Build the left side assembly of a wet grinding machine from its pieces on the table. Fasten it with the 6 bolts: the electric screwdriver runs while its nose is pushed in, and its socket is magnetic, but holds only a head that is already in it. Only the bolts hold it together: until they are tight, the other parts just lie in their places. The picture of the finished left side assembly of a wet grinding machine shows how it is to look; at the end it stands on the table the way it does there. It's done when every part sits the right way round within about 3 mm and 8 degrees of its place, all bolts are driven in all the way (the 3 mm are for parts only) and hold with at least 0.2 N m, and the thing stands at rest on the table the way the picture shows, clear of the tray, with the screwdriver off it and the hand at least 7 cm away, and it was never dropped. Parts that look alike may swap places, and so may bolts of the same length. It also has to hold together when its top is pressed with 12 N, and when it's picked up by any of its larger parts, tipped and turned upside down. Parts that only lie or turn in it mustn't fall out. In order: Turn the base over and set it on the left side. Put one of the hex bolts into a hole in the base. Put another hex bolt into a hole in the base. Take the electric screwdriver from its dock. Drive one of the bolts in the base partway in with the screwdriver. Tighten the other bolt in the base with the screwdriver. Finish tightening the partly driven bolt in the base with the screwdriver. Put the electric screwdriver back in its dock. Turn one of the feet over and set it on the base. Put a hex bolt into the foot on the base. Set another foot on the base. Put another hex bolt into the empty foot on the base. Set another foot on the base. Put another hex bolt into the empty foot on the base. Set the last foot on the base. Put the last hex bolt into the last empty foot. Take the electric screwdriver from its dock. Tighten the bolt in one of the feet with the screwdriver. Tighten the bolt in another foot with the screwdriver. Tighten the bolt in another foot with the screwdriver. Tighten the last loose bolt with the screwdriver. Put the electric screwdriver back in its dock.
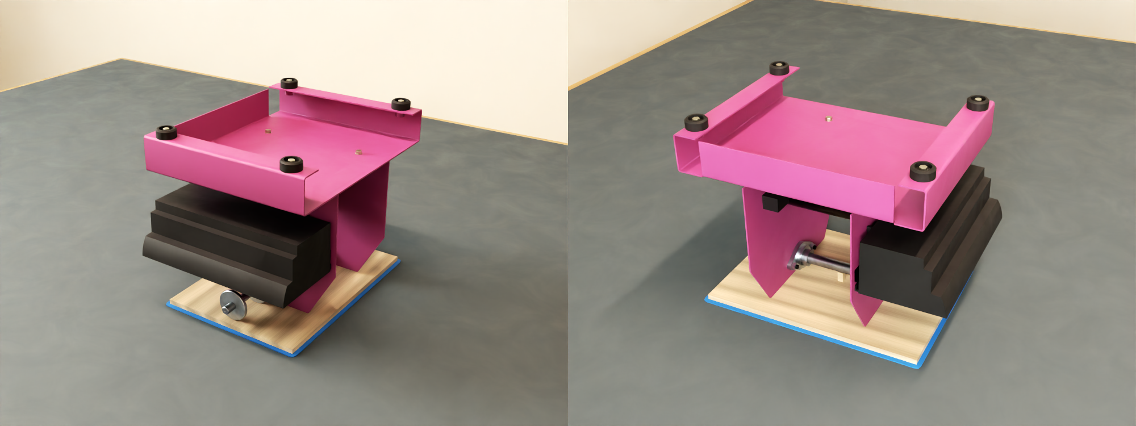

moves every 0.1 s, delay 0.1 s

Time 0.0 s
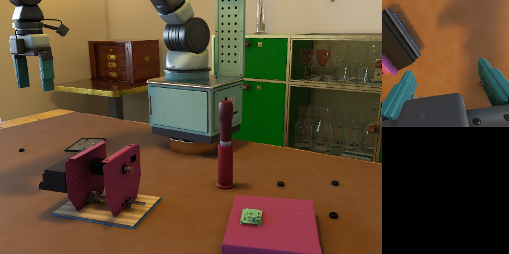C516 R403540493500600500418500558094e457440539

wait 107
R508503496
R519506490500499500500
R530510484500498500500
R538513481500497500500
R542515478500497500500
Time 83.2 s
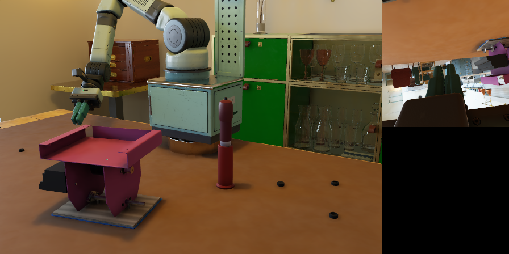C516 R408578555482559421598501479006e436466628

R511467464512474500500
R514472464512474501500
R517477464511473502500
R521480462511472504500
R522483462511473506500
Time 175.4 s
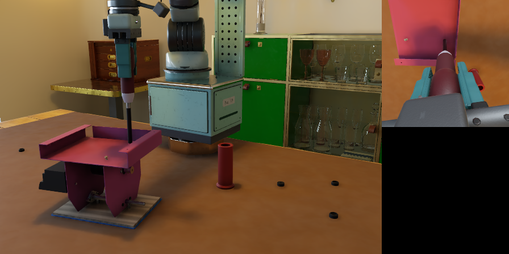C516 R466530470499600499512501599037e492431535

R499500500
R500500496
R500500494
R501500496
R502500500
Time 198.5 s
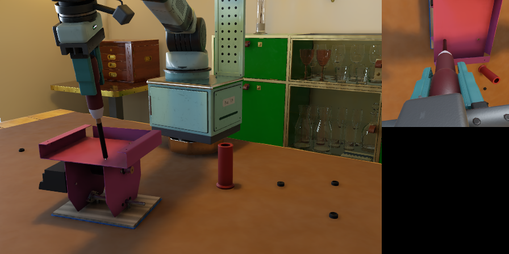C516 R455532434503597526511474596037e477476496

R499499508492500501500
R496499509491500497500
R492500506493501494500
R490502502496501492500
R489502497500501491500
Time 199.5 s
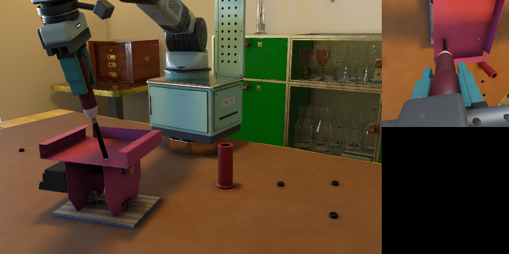C516 R451532434514596523510475596037e471478497

R505499500499499504500
R502500501498500502500
hold
hold
hold
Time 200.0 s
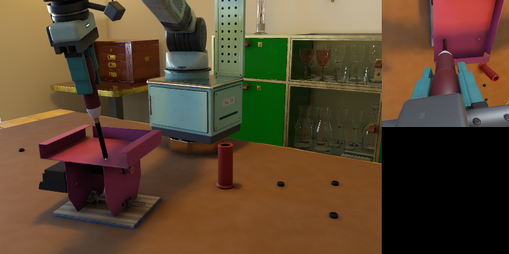C516 R453532435509597523511476596037e475474498

hold
hold
R500500501498500501500
R502499505495500502500
R503498509493500503500
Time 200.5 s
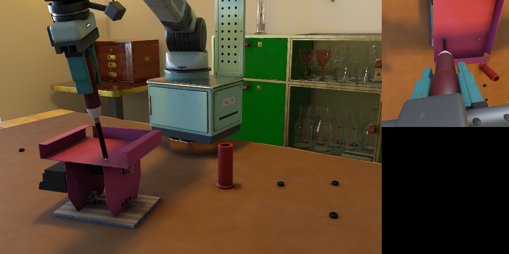C516 R453532435509597522511478597037e475472498

R504499511492500504500
R504500511492500504500
R504499511492500504500
R504499511493500503500
R504500511493500503500
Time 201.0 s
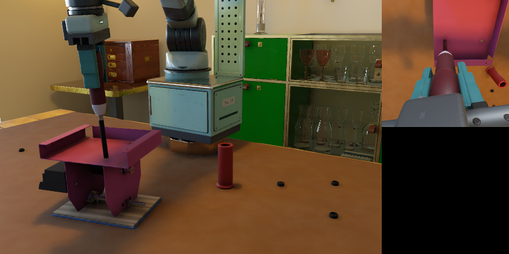C516 R455531441503600507512493599037e482453509

R504500510494500503500
R503500506497500502500
hold
R500500500
hold
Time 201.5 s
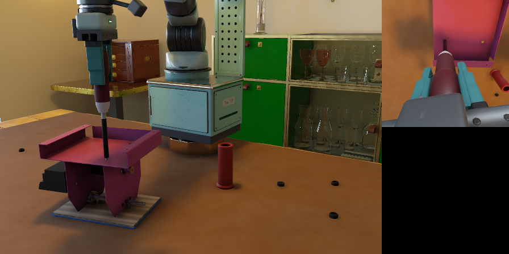C516 R457530444500600499512501599037e485445516

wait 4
R500501500
R500503500
R500503501500500500500
R500503501
hold
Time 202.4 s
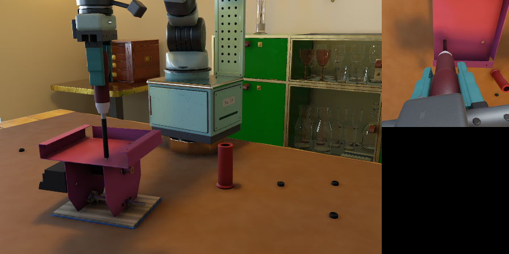C516 R456531444500600500512500599037e485445516

R500503500
hold
R500503500
R500504500
hold
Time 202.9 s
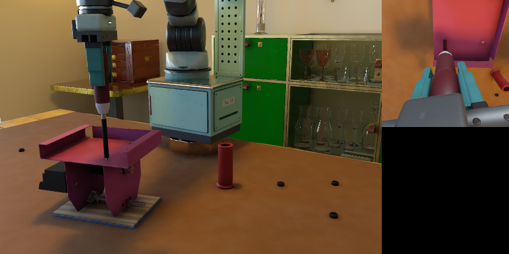C516 R456531444500600500512501599037e485445516

hold
hold
hold
hold
R500504500
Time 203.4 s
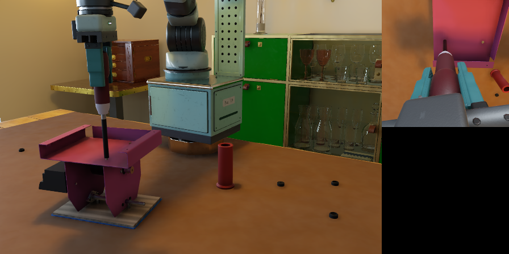C516 R456531444500600500512500599037e485445516

hold
hold
hold
hold
hold
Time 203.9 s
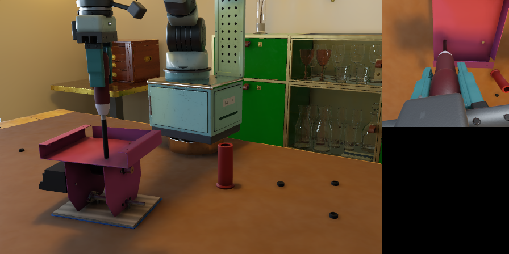C516 R456531444500600500512500599037e485445516

R500504500
hold
hold
hold
hold
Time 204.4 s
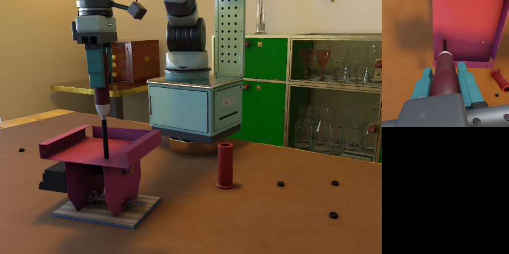C516 R456532444500600500512500599037e485445516

hold
R500504500
hold
hold
hold
